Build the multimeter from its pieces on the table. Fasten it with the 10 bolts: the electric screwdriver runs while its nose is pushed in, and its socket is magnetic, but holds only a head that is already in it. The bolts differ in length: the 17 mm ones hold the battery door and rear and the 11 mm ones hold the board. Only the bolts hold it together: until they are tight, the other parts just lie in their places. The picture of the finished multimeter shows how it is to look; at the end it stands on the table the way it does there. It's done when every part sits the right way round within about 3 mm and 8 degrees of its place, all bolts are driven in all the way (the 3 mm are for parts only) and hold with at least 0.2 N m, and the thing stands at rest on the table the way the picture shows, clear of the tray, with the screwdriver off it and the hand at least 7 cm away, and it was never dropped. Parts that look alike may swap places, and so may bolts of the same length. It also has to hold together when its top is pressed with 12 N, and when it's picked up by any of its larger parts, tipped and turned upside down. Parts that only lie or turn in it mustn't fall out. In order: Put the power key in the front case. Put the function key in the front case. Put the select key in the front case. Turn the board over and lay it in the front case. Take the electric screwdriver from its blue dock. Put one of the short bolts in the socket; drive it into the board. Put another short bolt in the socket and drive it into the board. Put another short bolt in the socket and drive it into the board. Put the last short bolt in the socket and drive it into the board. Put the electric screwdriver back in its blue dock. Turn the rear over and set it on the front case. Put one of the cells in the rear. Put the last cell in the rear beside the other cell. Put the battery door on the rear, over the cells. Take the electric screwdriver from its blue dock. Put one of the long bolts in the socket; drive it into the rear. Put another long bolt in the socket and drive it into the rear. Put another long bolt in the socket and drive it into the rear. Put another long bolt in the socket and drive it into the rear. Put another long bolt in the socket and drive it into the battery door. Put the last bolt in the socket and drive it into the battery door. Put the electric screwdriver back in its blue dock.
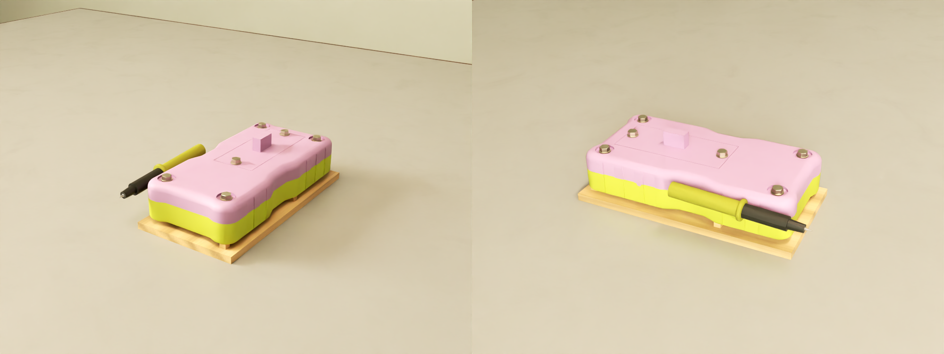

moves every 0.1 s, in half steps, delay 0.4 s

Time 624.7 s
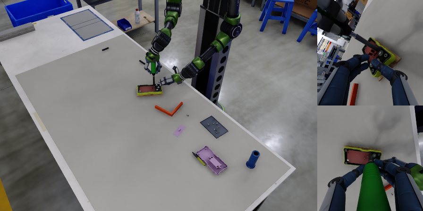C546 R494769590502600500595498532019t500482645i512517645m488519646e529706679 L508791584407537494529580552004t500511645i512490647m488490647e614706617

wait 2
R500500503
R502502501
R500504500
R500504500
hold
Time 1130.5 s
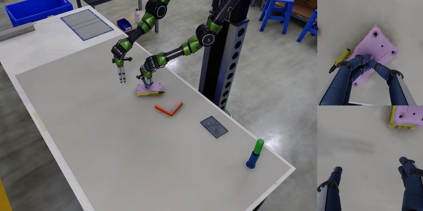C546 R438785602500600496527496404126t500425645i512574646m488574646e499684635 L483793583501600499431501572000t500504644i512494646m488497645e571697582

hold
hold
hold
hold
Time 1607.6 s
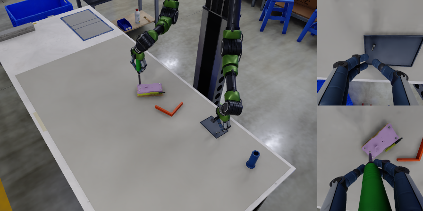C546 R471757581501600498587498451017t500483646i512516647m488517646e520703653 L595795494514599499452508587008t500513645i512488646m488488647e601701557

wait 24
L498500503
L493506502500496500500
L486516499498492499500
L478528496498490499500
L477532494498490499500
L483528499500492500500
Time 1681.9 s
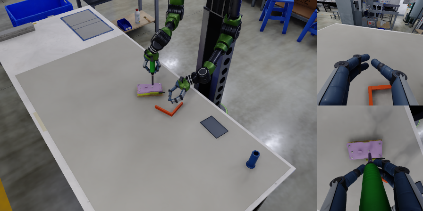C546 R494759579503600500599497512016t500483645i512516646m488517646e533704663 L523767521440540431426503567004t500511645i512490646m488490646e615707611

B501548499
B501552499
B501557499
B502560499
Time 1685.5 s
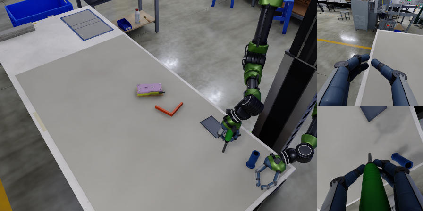C546 R588759449502600500599498510016t500483646i512516646m488517646e628704533 L616767391439540432427503568004t500511645i512490646m488490646e709707479

hold
hold
hold
hold
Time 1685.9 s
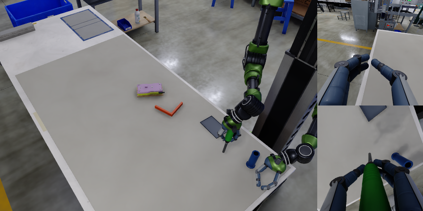C546 R588759448502600500599498510016t500483646i512516646m488517646e628704533 L617767390439540432427503568004t500511645i512490646m488490646e709707479

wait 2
R503496502
R513492500500498500500
R528484497500494500500
R553470491500488500500i500494497
R575458485498484499500
R593450482498482499500
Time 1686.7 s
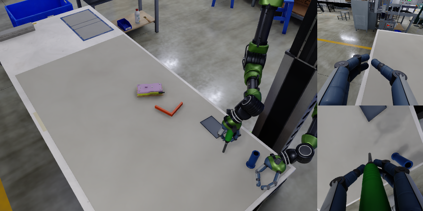C546 R588759448502600500599498510016t500483646i512516646m488517646e628704533 L616767391439540432427503568004t500511645i512490646m488490646e709707479

R604448480498480499500i500494498
R606446479500478500500
R603446479500478500500
R593452482500480497500
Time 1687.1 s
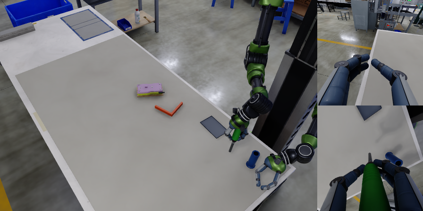C546 R600753446503600500598498519016t500483646i512516646m488517646e631705534 L616767390439540432427503568004t500511645i512490646m488490646e709707479

R582460486500482497500
R560476491500488497500
R537488496498492499500
R516498500
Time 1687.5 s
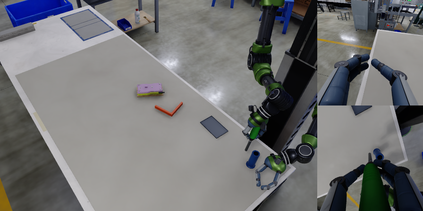C546 R617745442502600500595498531016t500483646i512516646m488517646e634704532 L617767390439540432427503568004t500511645i512490646m488490646e709707479

hold
hold
hold
hold
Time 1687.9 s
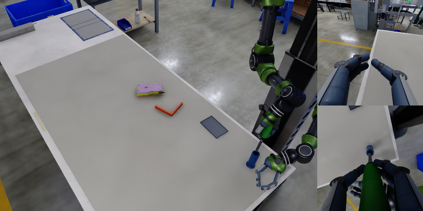C546 R626742440503600500593497537016t500483646i512516646m488517646e636704531 L617767390439540432427503568004t500511645i512490646m488490646e709707479

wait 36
R500500503
R499508504
R498520506
R498532506501500498500
R499540504
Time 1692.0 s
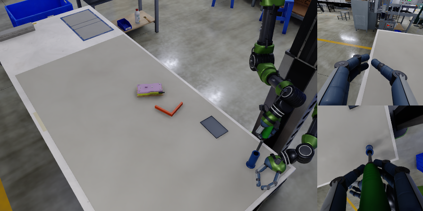C546 R626742440503600500593497537016t500483646i512516646m488517646e636704531 L617767390439540432427503568004t500511645i512490646m488490646e709707479

R499548504
R499556504t500510496
R501562506
R505566504
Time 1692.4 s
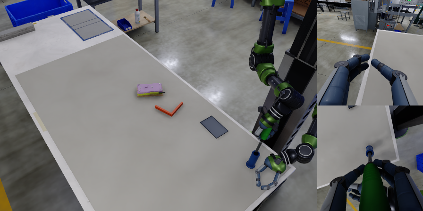C546 R625748441504600500593496537016t500483646i512516646m488517646e636704532 L617767390439540432427503568004t500511645i512490646m488490646e709707479

R508568503
R508568503
R506566505
R503558505
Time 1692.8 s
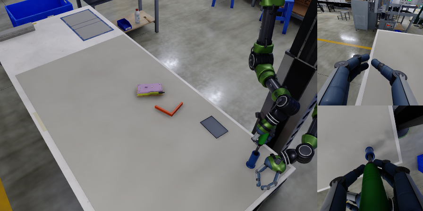C546 R625758441504600501593496537016t500483645i512516646m488517646e636704533 L616767390439540432427503568004t500511645i512490646m488490646e709707479

R500544503
R499524502
R499510502
Rt500509497
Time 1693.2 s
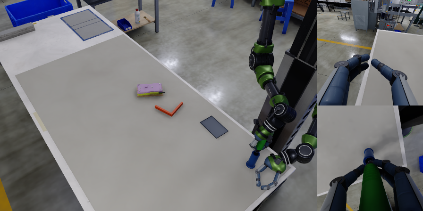C546 R626770441504600501593496537016t500483645i512516646m488517646e636704533 L617767390439540432427503568004t500511645i512490646m488490646e709707479

hold
hold
hold
hold
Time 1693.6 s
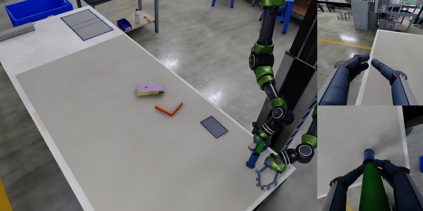C546 R626773441504600500593496537016t500483645i512516646m488517646e636704532 L617767391439540432427503568004t500511645i512490646m488490646e709707479

hold
R500506503
R500508503
R499510502
R500498503
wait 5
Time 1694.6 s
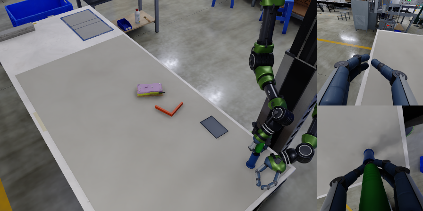C546 R626773441504600500593496537016t500483645i512516646m488517646e636704532 L617767391439540432427503568004t500511645i512490646m488490646e709707479

hold
R499498502
R496498499
R497500498
R498498496
R504496495i500494498
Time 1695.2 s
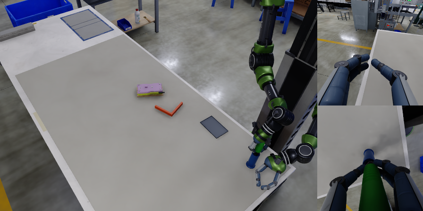C546 R626773441504600500593496537016t500483645i512516646m488517646e636704532 L617767390439540432427503568004t500511645i512490646m488490646e709707479

R508496499
R510498503
R508500509
R505502514
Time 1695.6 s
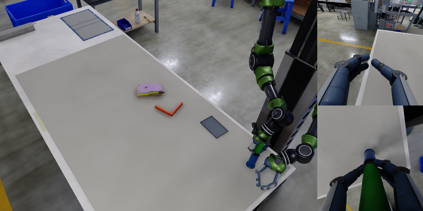C546 R626773440504600500593496537016t500483646i512516646m488517646e636704531 L616767390439540432427503568004t500511645i512490646m488490646e709707479

R499502514
R497502513i500496498
R493502509i500496499m500491497
R492502507
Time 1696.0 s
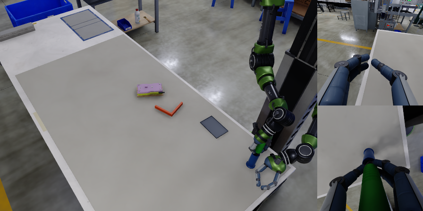C546 R627774440504600500593497537016t500482646i512515646m488516646e636704532 L616767390439540432427503568004t500511645i512490646m488490646e709707479

R490502503t500511496
R494500498i500495498m500490496
R498500496
R504500495
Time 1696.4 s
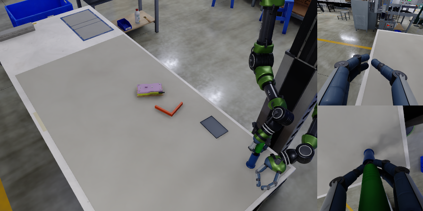C546 R626774441504600500593497537016t500482646i512516646m488516646e636704533 L617767390439540432427503568004t500511645i512490646m488490646e709707479

R507500498
R510498500
R505498507
R501500508
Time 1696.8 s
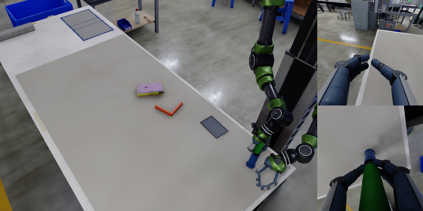C546 R625774440504600500593496537016t500483646i512516646m488517646e636704531 L617767391439540432427503568004t500511645i512490646m488490646e709707479

hold
hold
R501500506
hold
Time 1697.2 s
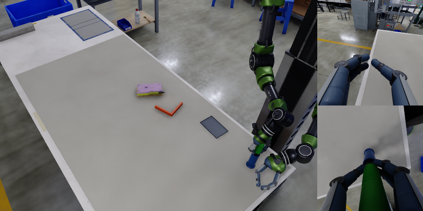C546 R626774440504600500593496537016t500483646i512516646m488517646e636704532 L616767390439540432427503568004t500511645i512490646m488490646e709707479

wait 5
R500502503
R500504503
hold
R501504506
R501504506
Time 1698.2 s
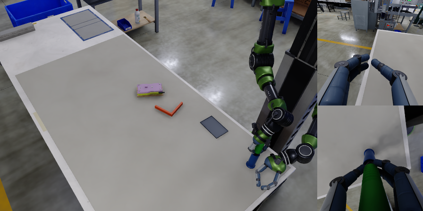C546 R626775440504600500593496537016t500483646i512516646m488516646e636704532 L617767390439540432427503568004t500511645i512490646m488490646e709707479

R501506506
R502508507
R502496504
hold
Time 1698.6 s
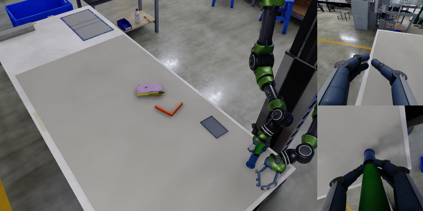C546 R626775440504600500593496537016t500483646i512516646m488516646e636704532 L616767390439540432427503568004t500511645i512490646m488490646e709707479

hold
hold
hold
hold
hold
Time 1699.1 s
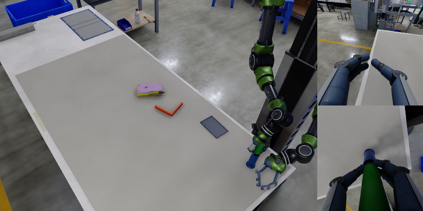C546 R626775440504600500593496537016t500483646i512516646m488516646e636704532 L616768390439540432427503568004t500511645i512490646m488490646e709707479

R501500506t500508497i500496499m500492497
Rt500503499i500499500m500497499
Rt500499500i500501500m500501500
Rt500498500i500502500m500502500
Rt500497500i500504500m500503500
Rt500497500i500505500m500504500
Rt500489500i500511500m500512500
Rt500488500i500512500m500513500
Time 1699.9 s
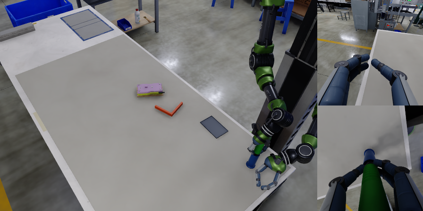C546 R626775440504600500593496537020t500480646i512517646m488518646e636704532 L617767390439540432427503568004t500511645i512490646m488490646e709707479

Ri500510500m500509500
hold
hold
hold
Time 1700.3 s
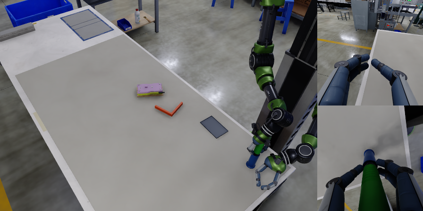C546 R626775441504600500593496537039t500471646i512526646m488528647e636704532 L617767391439540432427503568004t500511645i512490646m488490646e709707479

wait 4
R502498501
R503488502
R503474502
R501450506
R499430507
R499416507
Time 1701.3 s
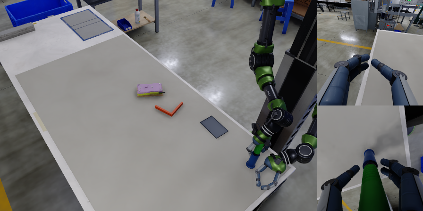C546 R626775441504600500593496537048t500467646i512532646m488532647e636704532 L617767390439540432427503568004t500511645i512490646m488490646e709707479

R502410504
R500408500
R500410497
R500422497
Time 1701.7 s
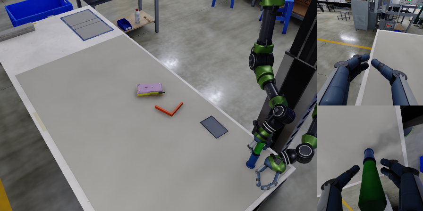C546 R626767441504600500593496537048t500467646i512532646m488532647e636705534 L617767390439540432427503568004t500511645i512490646m488490646e709707479

R501438498
R500462500
hold
R500494503
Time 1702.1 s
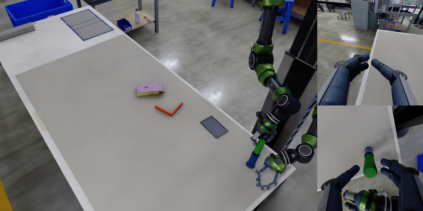C546 R626751441504600500593496537048t500467646i512532646m488532647e636704533 L617767391439540432427503568004t500511645i512490646m488490646e709707479

hold
hold
hold
hold
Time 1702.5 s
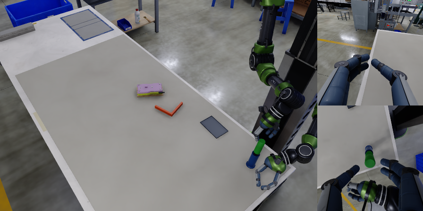C546 R626745441504600500593496537048t500467646i512532646m488532647e636704532 L617767390439540432427503568004t500511645i512490646m488490646e709707479

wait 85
Lt500501500i500499500m500499500
Lt500510500i500490500m500490500
Lt500518500i500482500m500482500
Lt500524500i500476500m500476500
Lt500519500i500480500m500480500
hold
Li500494500
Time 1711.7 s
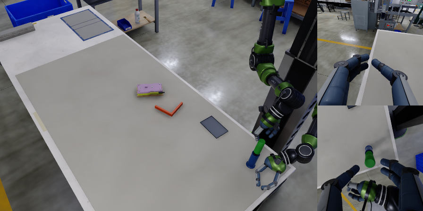C546 R626745441504600500593496537048t500467646i512532646m488532647e636704532 L617767390439540432427503568014t500516646i512485646m488485646e709707479

Lt500502500
hold
hold
hold
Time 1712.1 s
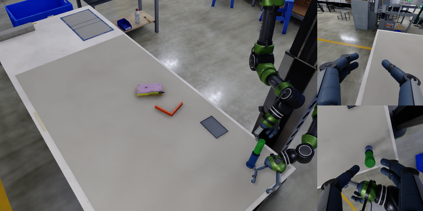C546 R626745441504600500593496537048t500467646i512532646m488532647e636704532 L617767390439540432427503568057t500538646i512464646m488464646e709707479

hold
hold
hold
hold
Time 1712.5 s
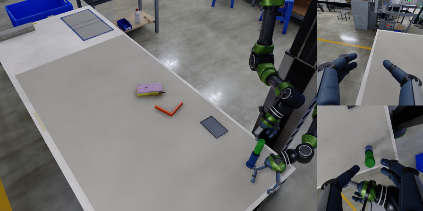C546 R626745441504600500593496537048t500467646i512532646m488532647e636704532 L617767390439540432427503568060t500539646i512462646m488462646e709707479

hold
hold
hold
hold
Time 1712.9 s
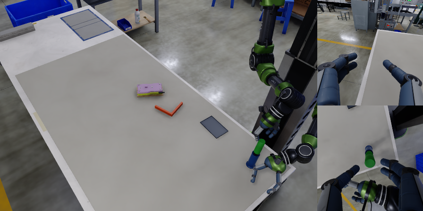C546 R626745441504600500593496537048t500467646i512532646m488532647e636704532 L617767390439540432427503568060t500539646i512462646m488462646e709707479

done
